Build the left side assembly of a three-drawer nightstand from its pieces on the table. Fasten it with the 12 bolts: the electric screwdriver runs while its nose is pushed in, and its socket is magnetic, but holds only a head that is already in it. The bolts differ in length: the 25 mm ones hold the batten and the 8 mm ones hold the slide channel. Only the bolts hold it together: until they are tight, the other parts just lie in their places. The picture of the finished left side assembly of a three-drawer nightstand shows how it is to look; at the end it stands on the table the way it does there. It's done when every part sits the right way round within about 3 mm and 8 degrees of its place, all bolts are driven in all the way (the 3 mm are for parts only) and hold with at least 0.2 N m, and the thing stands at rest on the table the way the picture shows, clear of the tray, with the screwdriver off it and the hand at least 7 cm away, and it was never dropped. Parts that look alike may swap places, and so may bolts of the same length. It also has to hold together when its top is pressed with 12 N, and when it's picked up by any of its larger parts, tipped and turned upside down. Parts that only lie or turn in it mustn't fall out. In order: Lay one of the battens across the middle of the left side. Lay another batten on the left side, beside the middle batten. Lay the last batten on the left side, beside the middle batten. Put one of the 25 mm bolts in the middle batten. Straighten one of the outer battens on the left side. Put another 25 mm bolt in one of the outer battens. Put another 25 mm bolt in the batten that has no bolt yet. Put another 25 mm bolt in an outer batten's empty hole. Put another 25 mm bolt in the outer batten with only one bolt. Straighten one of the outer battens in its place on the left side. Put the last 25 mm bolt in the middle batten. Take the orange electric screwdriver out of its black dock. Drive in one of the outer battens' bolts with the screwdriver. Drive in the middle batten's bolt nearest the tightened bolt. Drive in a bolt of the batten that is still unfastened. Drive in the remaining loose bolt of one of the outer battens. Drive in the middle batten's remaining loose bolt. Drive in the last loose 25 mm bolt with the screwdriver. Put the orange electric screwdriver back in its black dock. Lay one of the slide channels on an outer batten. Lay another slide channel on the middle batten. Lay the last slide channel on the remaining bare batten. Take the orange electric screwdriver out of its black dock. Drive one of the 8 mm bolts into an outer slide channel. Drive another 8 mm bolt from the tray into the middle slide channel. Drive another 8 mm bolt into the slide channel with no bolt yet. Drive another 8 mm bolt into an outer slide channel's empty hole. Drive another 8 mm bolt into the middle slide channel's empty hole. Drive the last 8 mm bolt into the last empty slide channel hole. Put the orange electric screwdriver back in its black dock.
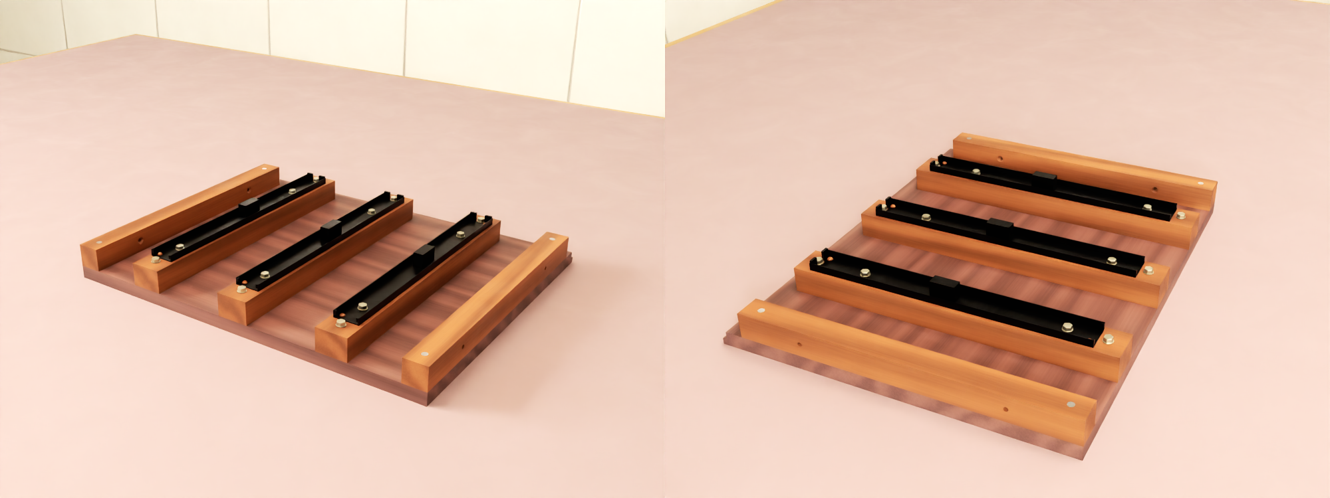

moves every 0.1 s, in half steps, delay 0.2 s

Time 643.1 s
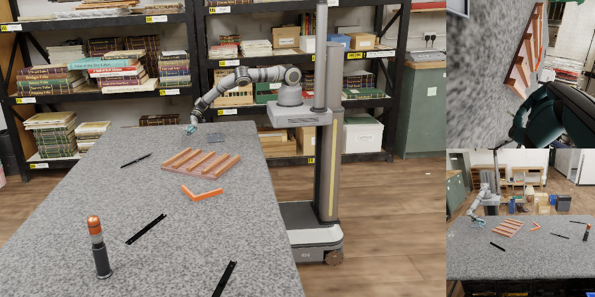C522 R436668741428564474533500406000t515533590i516543591m505537558e517594747

B506544499
B507552499
B508560499
B509565500
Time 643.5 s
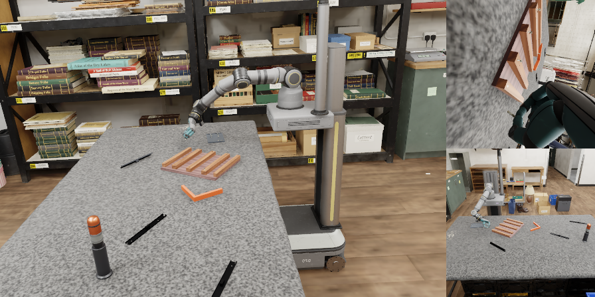C522 R434668727428564474533500406000t515533590i516543591m505537558e515594734

B509568500
B509568499
B509566499
B508562499
